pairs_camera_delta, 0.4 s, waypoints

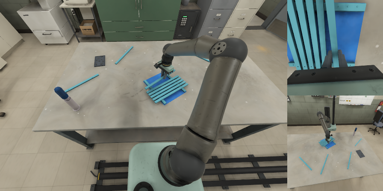R 153 -146 859, -1 57 82, -63 -64 44, 16. Base. Camera 671, 0 -57 -82

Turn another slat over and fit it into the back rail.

position x=+1 y=+7 z=+10 rotation rx=+1.0 ry=+1.2 rz=-0.9 grip=-16
